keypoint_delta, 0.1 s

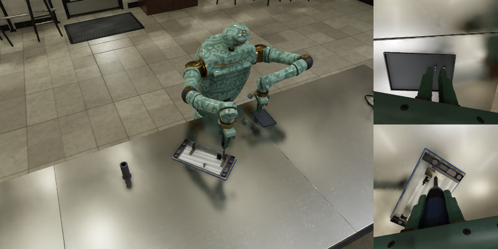R 168 1014 948, 0 100 0, 28 0 -96, 30. L 431 1138 1341, 0 100 1, -15 -1 99, 11. Base. Camera 1192, -2 68 73, 100 2 0

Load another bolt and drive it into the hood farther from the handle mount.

R500499501509500470492500528 L500500500 B500500500
